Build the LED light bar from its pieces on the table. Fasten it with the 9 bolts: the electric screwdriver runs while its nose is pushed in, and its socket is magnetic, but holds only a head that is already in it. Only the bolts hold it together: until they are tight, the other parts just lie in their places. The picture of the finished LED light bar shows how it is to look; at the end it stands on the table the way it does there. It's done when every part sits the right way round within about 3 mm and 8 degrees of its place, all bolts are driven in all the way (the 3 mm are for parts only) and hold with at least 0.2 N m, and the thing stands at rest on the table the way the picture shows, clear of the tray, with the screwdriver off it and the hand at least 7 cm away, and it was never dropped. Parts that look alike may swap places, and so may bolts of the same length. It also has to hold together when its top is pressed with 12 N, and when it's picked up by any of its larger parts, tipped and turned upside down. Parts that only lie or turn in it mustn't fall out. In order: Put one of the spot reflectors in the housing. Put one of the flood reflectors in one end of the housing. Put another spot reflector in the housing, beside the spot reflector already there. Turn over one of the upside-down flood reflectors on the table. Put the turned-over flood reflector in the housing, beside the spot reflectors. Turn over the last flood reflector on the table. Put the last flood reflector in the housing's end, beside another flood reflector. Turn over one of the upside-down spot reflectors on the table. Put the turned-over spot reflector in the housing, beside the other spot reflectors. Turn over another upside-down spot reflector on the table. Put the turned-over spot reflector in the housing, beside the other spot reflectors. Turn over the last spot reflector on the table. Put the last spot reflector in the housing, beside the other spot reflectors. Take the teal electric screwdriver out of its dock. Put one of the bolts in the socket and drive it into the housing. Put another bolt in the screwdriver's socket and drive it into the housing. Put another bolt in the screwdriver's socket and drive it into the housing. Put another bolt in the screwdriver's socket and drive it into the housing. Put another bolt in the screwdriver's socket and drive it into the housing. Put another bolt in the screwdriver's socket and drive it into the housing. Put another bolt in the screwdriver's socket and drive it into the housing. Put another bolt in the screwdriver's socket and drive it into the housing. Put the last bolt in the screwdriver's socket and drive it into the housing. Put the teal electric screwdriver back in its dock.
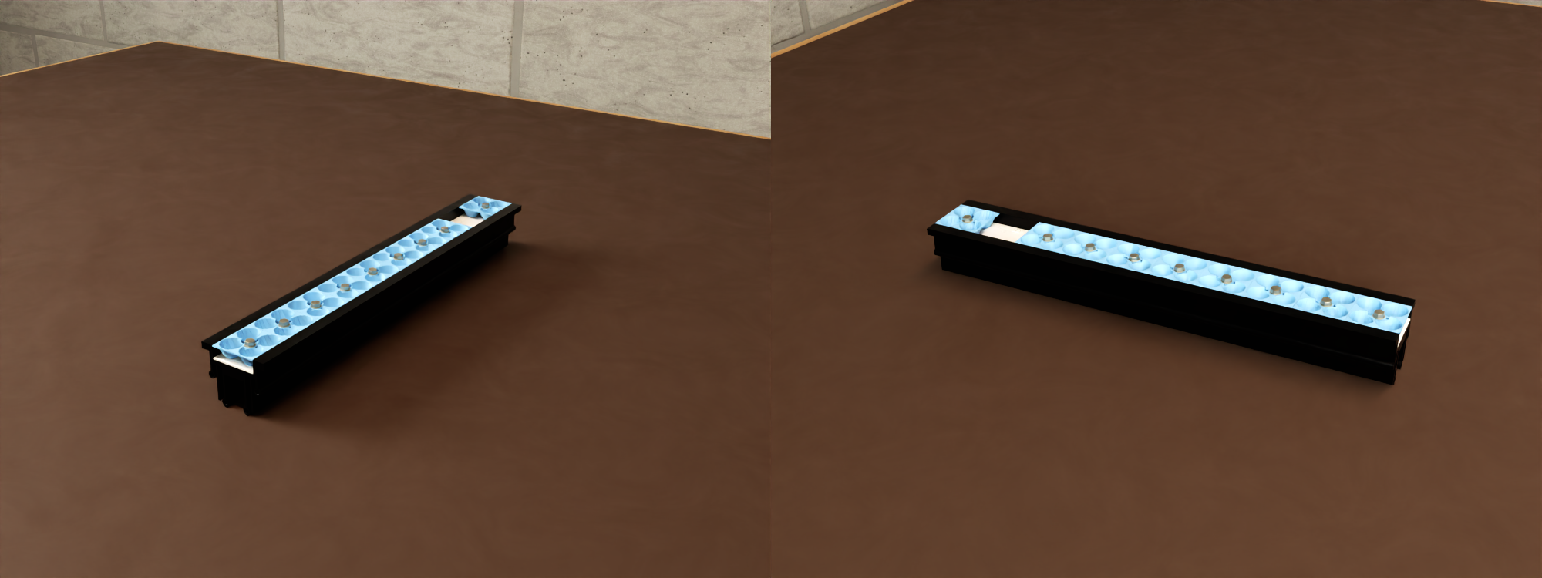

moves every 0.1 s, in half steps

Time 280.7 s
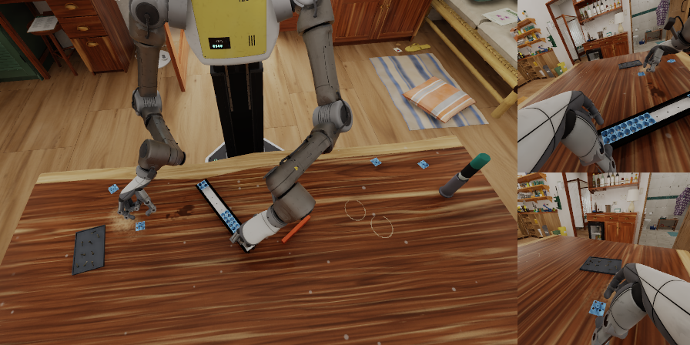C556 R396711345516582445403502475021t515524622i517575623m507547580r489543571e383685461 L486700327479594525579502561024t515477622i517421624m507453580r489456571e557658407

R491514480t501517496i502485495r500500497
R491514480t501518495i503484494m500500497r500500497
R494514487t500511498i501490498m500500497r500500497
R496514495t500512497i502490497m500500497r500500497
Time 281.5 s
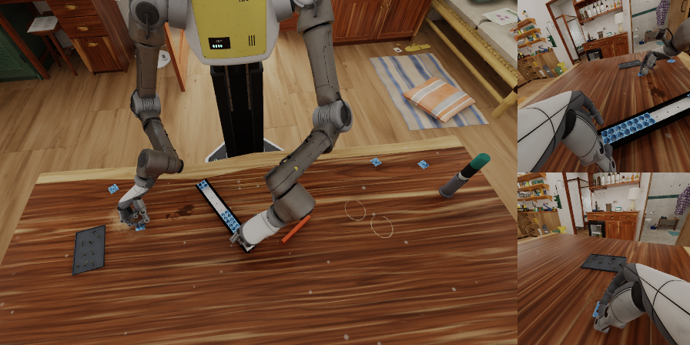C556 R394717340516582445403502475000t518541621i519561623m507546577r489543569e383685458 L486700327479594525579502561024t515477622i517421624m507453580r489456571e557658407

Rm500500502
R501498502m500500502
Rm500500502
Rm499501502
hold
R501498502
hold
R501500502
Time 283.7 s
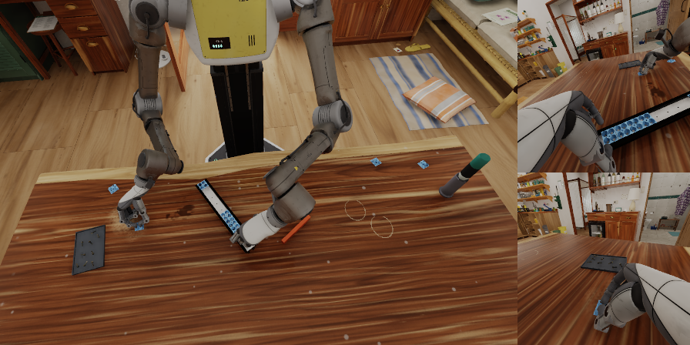C556 R393717340516582445403502475000t518543622i519561623m507547573r489543565e391687459 L486701327479594525579502561024t515477622i517421624m507453580r489456571e557658407

Rt501509497m500500497r500501497
R501496502t501508497i502491496m500500497r500501497
R500492500t501508497m500501497r500501498
R500486500t501508497r500501498
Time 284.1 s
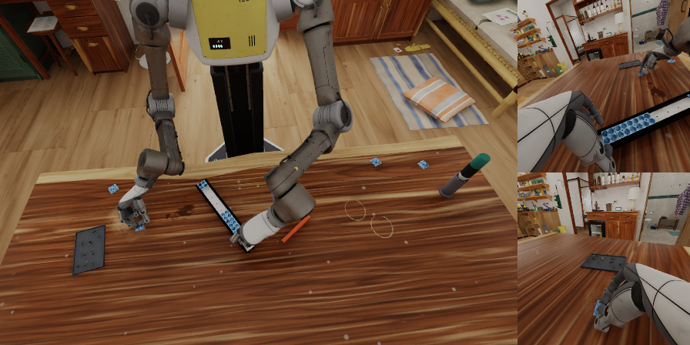C556 R394717340516582445403502475000t518543622i519561624m507547570r489545562e397689460 L486700327479594525579502561024t515477622i517421624m507453580r489456571e557658407

R503482501t501508497m500501498r500501499
R503486501t501508497r499501499
Rt501508496
R501496502t501508496
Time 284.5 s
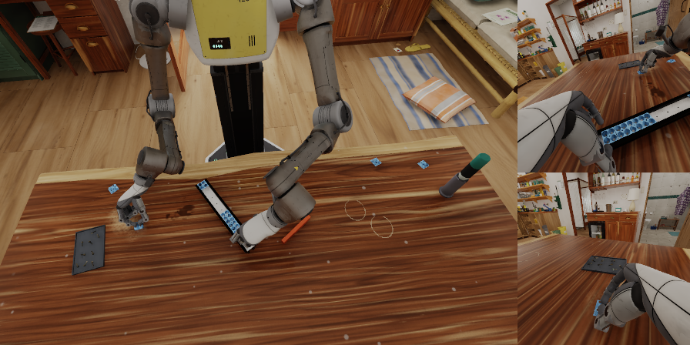C556 R394714340516582445403501475000t518543622i520561624m507548568r489546560e397689460 L486700327479594525579502561024t515477622i517421624m507453580r489456571e557658407

Rt501508496
Rt501508497
Rt501508497
Rt501508497
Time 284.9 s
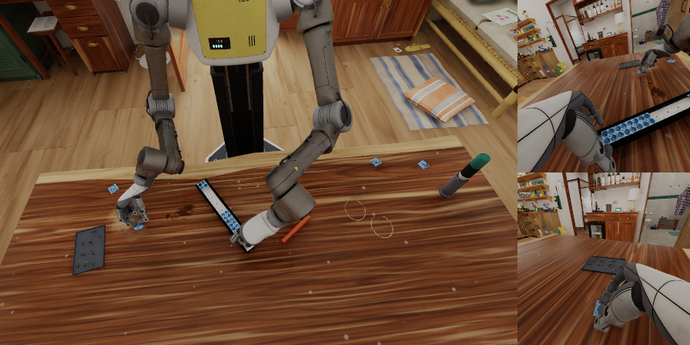C556 R394714340516582445403501475000t518543622i520561624m507548568r488546560e397689460 L486700327479594525579502561024t515477622i517421624m507453580r489456571e557658407

Rt501508497
Rt501508497
R501498502502500499500t501508497
R501498502504500501500t501508497
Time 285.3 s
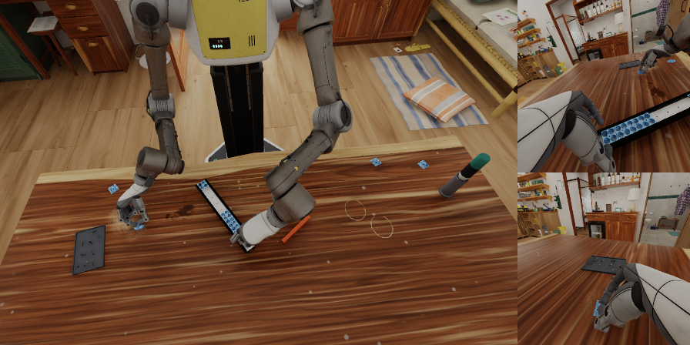C556 R394714340516582445403502475000t518543622i520561624m507548568r488546560e397689460 L486700327479594525579502561024t515477622i517421624m507453580r489456571e557658407

R503496501507500502500t501508497
R503496503511500503500t501508497
R506496505516500503500t501508497
R508494504518500505500t501508497
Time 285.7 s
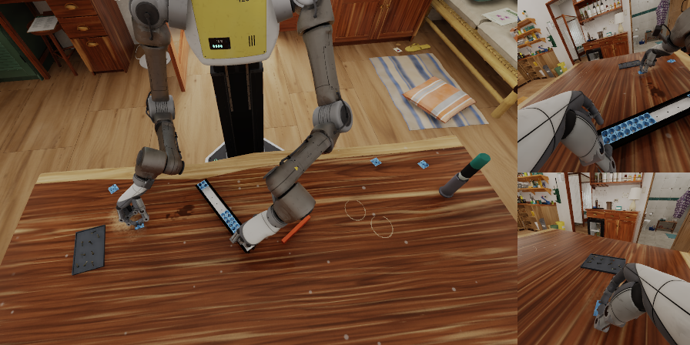C556 R394714341514586450403502475000t518543622i520561624m507548568r488546560e397689457 L486700327479594525579502561024t515477622i517421624m507453580r489456571e557658407

R508494504518500505500t501508497
R506496506518500505500t501508497i501491495
R506496506518498505500t501508497
R506496506520498504500e499494465
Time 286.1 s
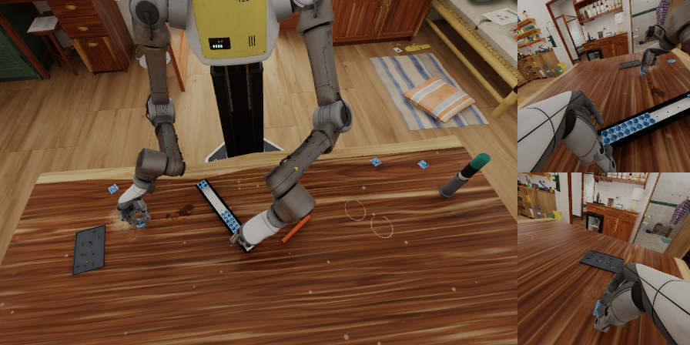C556 R395714342512592462403502475000t518543622i519561624m507548568r488546560e399689451 L486701327479594525579502561024t515477622i517421624m507453580r489456571e557658407

R506494505520500504500
R506494505521500506500
R505494503521500506500
R506496505518500505500
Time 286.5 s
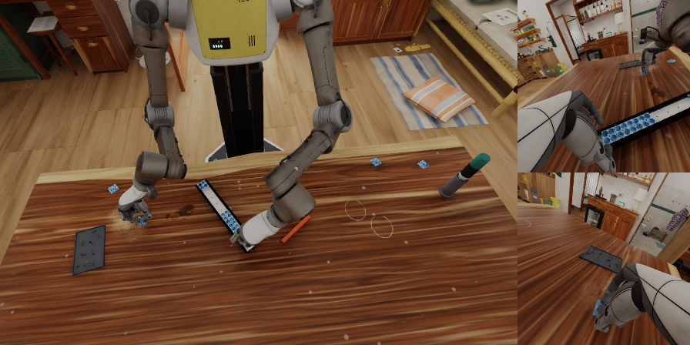C556 R396714343508597477403502475000t518543623i519561624m507548568r488546560e399687444 L486701327479594525579502561024t515477622i517421624m507453580r489456571e557658407

R506496505518500505500
R506496506520498504500
R506494505520498504500
R506496505520500504500
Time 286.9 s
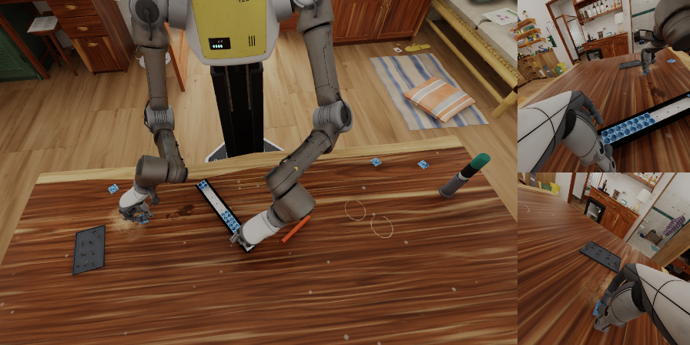C556 R397713345505599491403503475000t518543623i519561624m507548568r488546560e401686438 L486700327479594525579502561024t515477622i517421624m507453580r489456571e558658407

R505496503519500507500
R506498505519500507500
R506498505518500505500
R506498505520500504500e502488466
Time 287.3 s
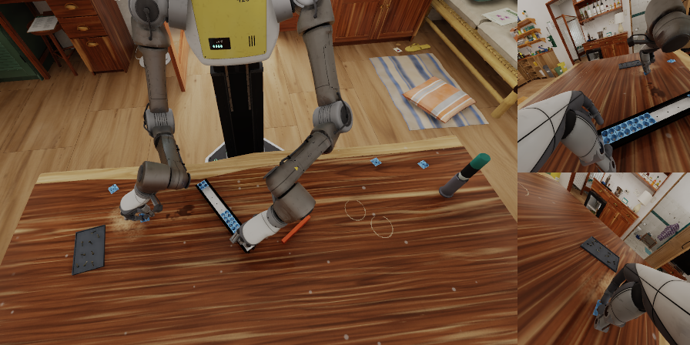C556 R398713346501600503403502475000t518543623i519561624m507548568r488546560e402685432 L486701327479594525579502561024t515477622i517421624m507453580r489456571e558658407

R507496502520500504500
R505498503518500505500e526492471
R506498505518498505500e554496479
R506498505518498505500e565496479
